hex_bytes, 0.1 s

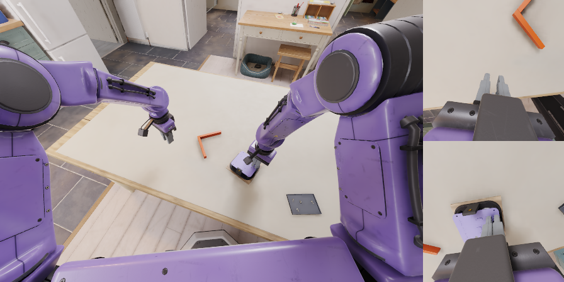R 196 604 320, 0 100 1, 77 0 -64, 5. L -188 528 403, -1 100 0, 76 0 -65, 18. Base. Camera 652, 0 80 59, 100 0 0

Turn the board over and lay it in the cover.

802800804800800800CC2800800800800800800CEE800800800
